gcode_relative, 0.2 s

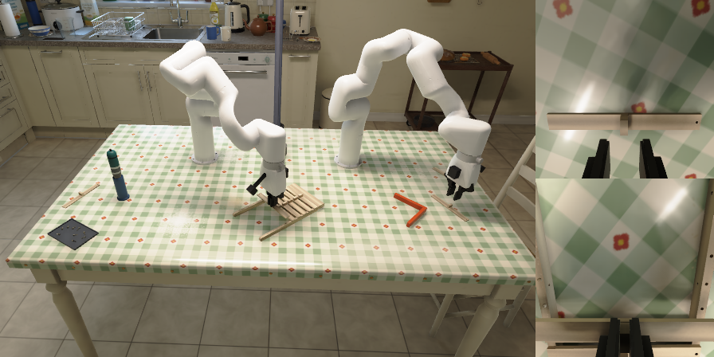R 453 -6 75, 0 -1 -100, -76 -65 1, 7. L 380 674 77, 0 0 -100, 89 45 0, 23. Camera 1507 12 891, -82 -3 -57, -4 100 1

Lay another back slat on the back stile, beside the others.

T1 G91 G1 X0.2 Y-0.2 Z-13.5 A0.0 B0.0 C0.0 S0.0
